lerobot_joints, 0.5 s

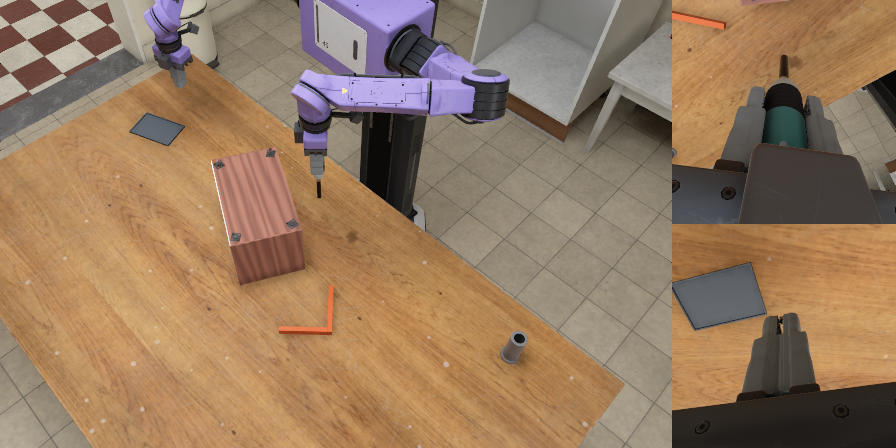R joints 144 68 28 116 -52 -88 42, 442 -340 981, 0 0 -100, -34 94 0, 3. L joints 144 59 51 116 -29 -107 39, 431 252 1113, 0 0 -100, -68 -73 0, 31. Torso joints 778. Base. Camera 1005 951 2122, -39 -44 -81, -74 67 0
{"right_j1.pos": 144.1, "right_j2.pos": 67.5, "right_j3.pos": 28.2, "right_j4.pos": 116.2, "right_j5.pos": -52.1, "right_j6.pos": -87.7, "right_j7.pos": 42.2, "right_grip.pos": 3, "left_j1.pos": 143.9, "left_j2.pos": 59.0, "left_j3.pos": 51.3, "left_j4.pos": 116.4, "left_j5.pos": -29.2, "left_j6.pos": -106.9, "left_j7.pos": 39.0, "left_grip.pos": 33, "t1.pos": 778.5, "forward.pos": 0.0, "left.pos": 0.0, "turn_left.pos": 0.0}

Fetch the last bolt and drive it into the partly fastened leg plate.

{"right_j1.pos": 145.0, "right_j2.pos": 68.3, "right_j3.pos": 27.8, "right_j4.pos": 117.0, "right_j5.pos": -52.5, "right_j6.pos": -88.2, "right_j7.pos": 42.8, "right_grip.pos": 6, "left_j1.pos": 144.5, "left_j2.pos": 59.4, "left_j3.pos": 51.2, "left_j4.pos": 117.1, "left_j5.pos": -29.0, "left_j6.pos": -107.2, "left_j7.pos": 39.4, "left_grip.pos": 0, "t1.pos": 778.5, "forward.pos": 80.7, "left.pos": 0.0, "turn_left.pos": 0.0}
